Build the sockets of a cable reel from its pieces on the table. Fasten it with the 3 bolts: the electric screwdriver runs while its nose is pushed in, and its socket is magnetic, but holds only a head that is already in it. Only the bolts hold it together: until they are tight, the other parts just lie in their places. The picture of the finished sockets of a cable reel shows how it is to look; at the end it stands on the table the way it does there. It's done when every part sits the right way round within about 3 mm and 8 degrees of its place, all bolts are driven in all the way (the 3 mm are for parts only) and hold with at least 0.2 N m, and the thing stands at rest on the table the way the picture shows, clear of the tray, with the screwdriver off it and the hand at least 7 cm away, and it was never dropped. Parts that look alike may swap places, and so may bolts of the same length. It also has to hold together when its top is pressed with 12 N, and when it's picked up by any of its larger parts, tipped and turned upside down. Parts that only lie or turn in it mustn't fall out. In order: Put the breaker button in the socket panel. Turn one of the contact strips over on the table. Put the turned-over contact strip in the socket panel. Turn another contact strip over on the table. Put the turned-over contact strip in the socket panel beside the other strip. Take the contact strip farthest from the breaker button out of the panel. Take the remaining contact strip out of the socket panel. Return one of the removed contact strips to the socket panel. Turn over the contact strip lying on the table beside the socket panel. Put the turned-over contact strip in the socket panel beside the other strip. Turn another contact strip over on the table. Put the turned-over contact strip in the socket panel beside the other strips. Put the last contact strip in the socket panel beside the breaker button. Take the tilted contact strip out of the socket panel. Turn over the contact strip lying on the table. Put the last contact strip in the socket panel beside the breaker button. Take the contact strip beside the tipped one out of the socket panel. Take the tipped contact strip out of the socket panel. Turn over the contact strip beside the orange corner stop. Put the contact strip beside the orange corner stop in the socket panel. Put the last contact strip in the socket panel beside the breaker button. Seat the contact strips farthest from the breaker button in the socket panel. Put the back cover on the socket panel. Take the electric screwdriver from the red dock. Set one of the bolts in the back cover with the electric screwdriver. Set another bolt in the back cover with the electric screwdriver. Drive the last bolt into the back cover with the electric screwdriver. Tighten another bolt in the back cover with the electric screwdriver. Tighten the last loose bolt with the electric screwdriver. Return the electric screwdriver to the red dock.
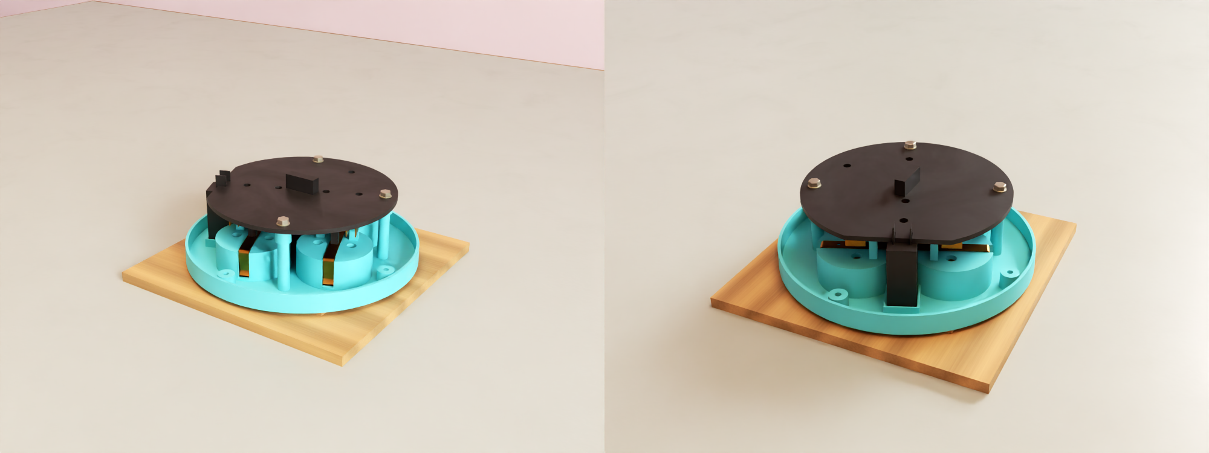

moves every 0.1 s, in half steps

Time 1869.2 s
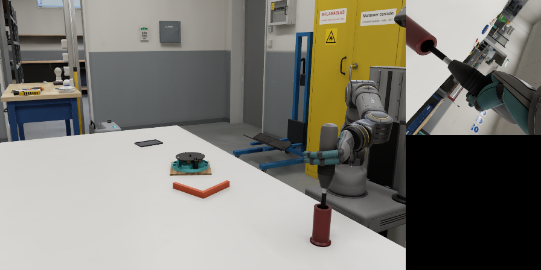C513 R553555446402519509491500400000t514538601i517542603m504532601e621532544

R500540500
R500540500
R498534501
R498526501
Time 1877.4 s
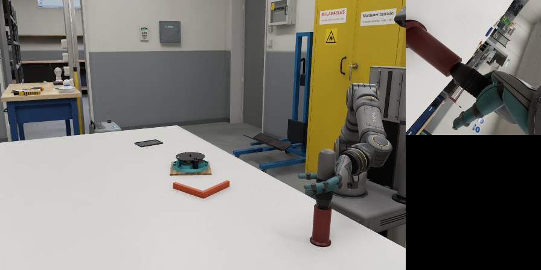C513 R553568446402519509490499400080t512493604i518586605m503585605e621534540

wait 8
R509500501
R523500499
R542498496
R556496495
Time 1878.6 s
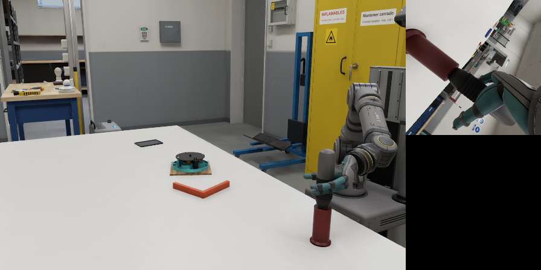C513 R557569445402519509490499400080t512493604i518586605m503585605e622533541

R564496493
R569498494
R567500494
R565502495
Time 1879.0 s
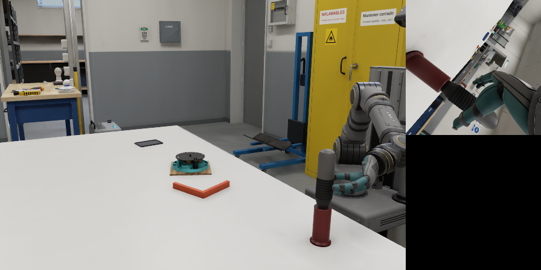C513 R569568444402519509490499400080t512493604i518586605m503585605e625533541

R555502497
R544500497
R528500499502498499500
hold
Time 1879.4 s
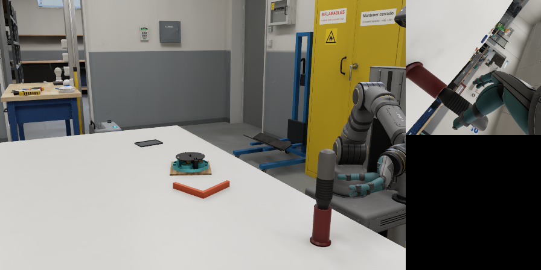C513 R576569444402519509491500400080t512493604i518586605m503585605e627533541

hold
hold
hold
hold
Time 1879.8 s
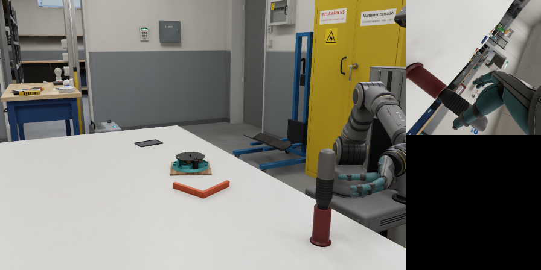C513 R576569444402519509491500400080t512493604i518586605m503585605e627533541

hold
hold
hold
hold
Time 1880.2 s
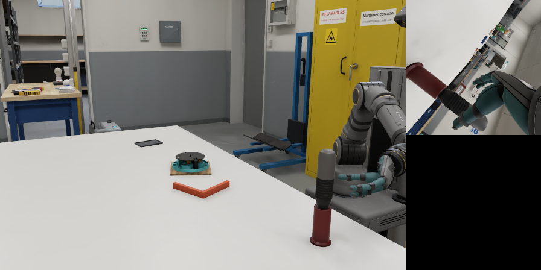C513 R576569444402519509491500400080t512493604i518586605m503585605e627533541

done
